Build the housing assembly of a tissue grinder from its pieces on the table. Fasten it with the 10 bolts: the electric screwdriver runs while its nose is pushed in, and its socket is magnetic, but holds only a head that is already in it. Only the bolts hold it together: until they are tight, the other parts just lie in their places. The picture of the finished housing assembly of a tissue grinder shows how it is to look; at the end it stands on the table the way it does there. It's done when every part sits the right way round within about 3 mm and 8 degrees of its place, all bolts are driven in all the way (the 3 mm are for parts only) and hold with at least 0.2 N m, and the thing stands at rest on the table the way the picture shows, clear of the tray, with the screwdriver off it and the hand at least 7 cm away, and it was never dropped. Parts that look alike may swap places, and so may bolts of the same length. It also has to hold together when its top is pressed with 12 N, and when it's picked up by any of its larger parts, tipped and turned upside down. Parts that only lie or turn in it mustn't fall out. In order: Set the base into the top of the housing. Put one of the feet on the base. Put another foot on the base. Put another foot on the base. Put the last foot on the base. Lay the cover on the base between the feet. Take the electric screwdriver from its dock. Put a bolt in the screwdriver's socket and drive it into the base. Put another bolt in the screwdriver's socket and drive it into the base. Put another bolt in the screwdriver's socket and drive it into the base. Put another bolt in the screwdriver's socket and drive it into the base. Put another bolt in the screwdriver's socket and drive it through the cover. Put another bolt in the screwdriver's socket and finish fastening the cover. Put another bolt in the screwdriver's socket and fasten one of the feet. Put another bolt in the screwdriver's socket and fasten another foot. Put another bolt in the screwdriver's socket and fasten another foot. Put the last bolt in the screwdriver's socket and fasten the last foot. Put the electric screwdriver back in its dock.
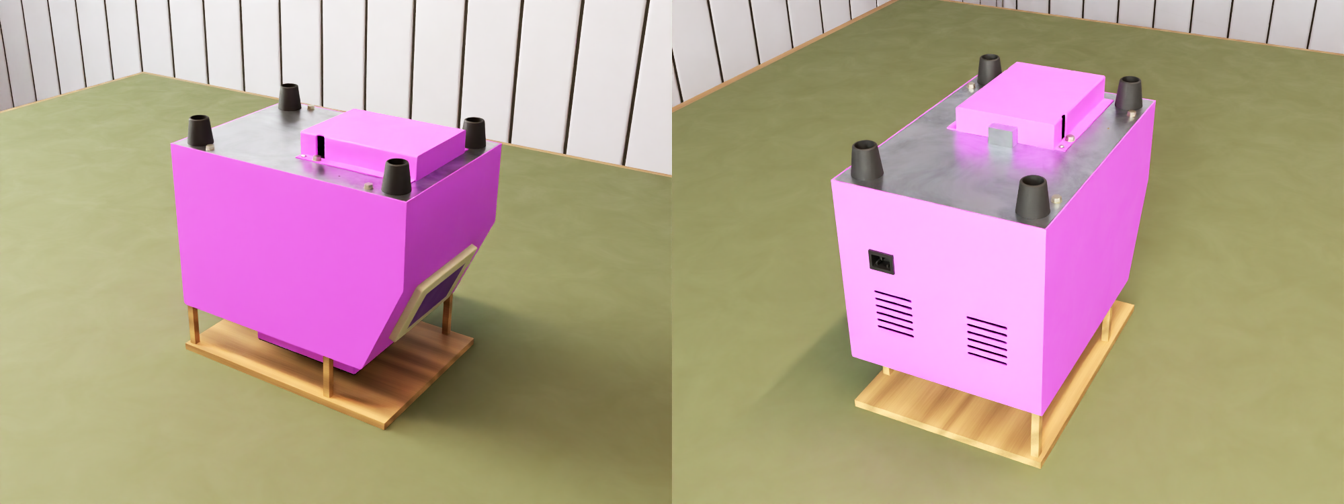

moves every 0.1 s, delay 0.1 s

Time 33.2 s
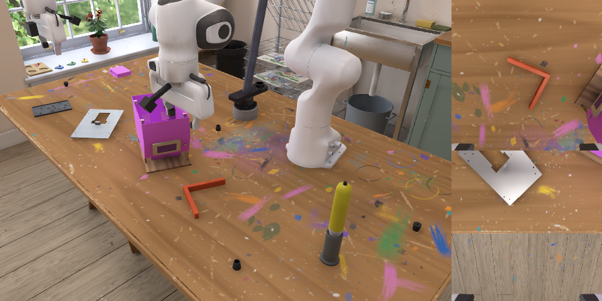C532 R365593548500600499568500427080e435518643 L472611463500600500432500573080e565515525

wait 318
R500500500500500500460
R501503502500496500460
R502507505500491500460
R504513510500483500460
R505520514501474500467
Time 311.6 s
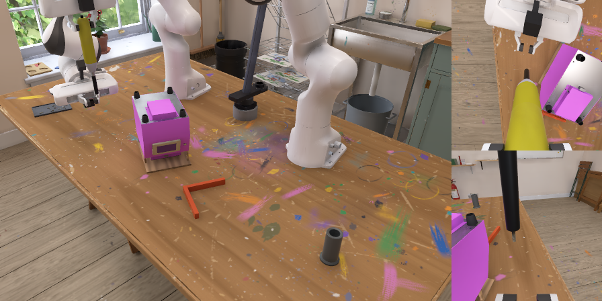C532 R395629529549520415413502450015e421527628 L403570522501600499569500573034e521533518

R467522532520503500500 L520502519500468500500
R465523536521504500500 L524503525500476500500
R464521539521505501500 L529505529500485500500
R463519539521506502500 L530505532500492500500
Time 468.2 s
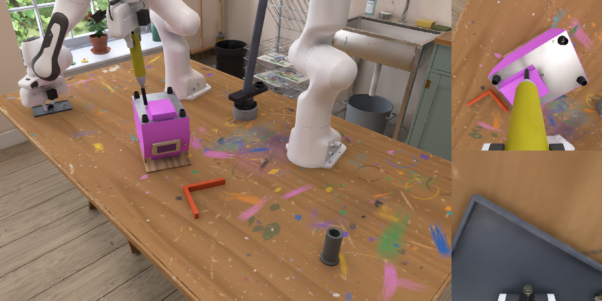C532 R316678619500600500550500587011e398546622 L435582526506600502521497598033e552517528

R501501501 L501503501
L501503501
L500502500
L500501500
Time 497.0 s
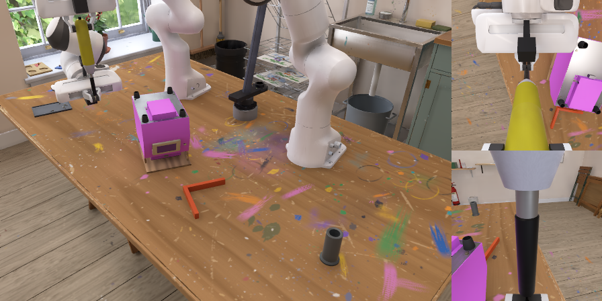C532 R402622520550516415414500449001e429526625 L401571520501600499583500555033e520534518

L500501498500464500500
L500502498500463501500
R500499501 L500501499500462501500
L499501499499462500500
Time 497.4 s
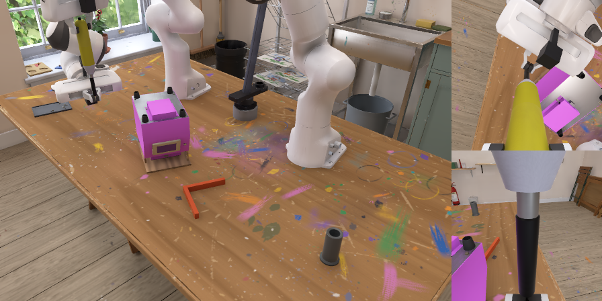C532 R402622520550516415414500449001e429526625 L401571520501600500542499591033e520533519

R500498500 L499501498499463500500
L500501498499463500500
R501498499 L501501498499463500500
L500501499499463500500
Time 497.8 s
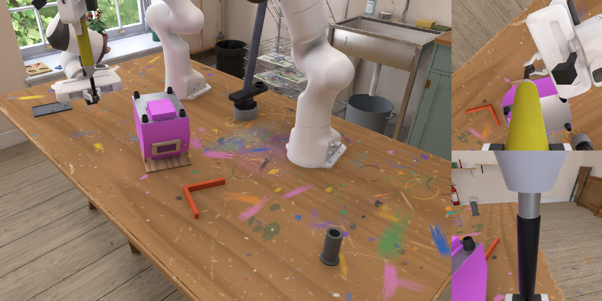C532 R402622520550516415414500449001e429526625 L401571519501600501485499599033e519534520

L500501499499462500500
R500499500 L500500499500462500500
L500500500500464500500
L499501500500467500500
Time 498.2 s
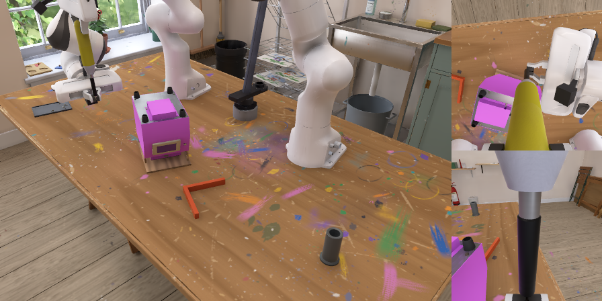C532 R402622520550516415414500449001e429526625 L401571519501600501434500575033e519533521

L499501500499474500500
L500500500500482501500
L500500499500492501500
L500500500500502501500
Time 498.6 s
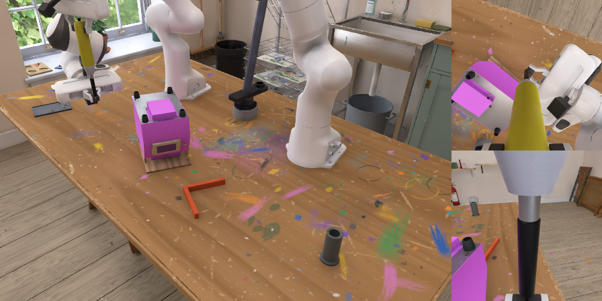C532 R402621520550516415414500449001e429526625 L401571519501600501412500547033e519533522

L499500500500511500500
L499500500500516500500
L499500500500517501500
L499500500500516501500
